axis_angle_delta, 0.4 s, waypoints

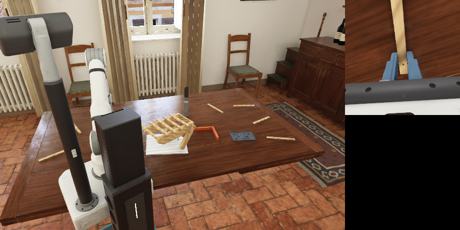R 512 -177 15, 0 0 -100, -57 -82 0, 15. Base. Camera -782 227 874, 70 -50 -50, -58 -82 0

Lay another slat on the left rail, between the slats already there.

position: -4.5 -5.6 13.6; rotation: 0.02 0.03 -1.00 24.0; gripper: 1.1
